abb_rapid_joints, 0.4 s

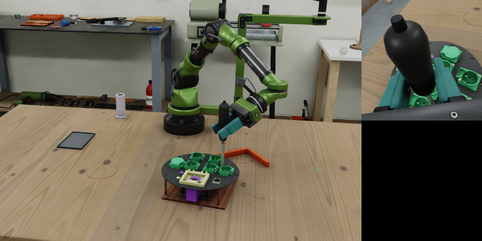R joints -37 41 6 79 -94 104 -89, 474 174 951, 44 -75 -50, -87 -49 -2, 36. Camera 1726 242 1466, -92 -14 -36, -15 99 1
MoveAbsJ [-37.4,40.9,6.3,79.3,-94.0,103.9,-88.7], vmax, fine, tool0;
g_MoveTo 36.2;

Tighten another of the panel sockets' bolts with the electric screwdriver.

MoveAbsJ [-37.5,41.4,6.1,78.6,-94.0,104.2,-89.8], vmax, fine, tool0;
g_MoveTo 0.1;
